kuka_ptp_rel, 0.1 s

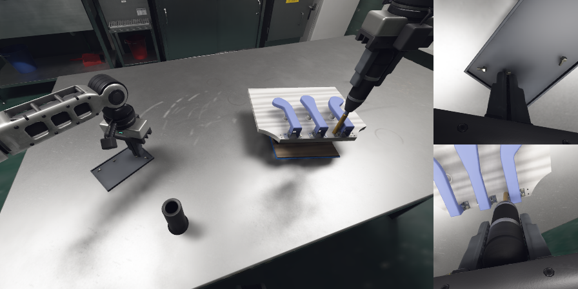R joints 109 58 -96 84 99 -101 28, 477 -355 1004, 0 0 -100, -3 -100 0, 37. L joints 66 37 -76 82 71 -86 25, 506 203 775, 2 0 -100, 30 95 0, 2. Torso joints 349. Base. Head -4 48. Camera 119 -6 1220, 67 -5 -74, -7 -100 0

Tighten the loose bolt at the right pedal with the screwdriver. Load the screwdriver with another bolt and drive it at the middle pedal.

R: PTP_REL {A1 -0.14, A2 -0.12, A3 -0.03, A4 -0.16, A5 -0.05, A6 0.14, A7 -0.06}
R: GRIP(26.6)
L: GRIP(0.0)
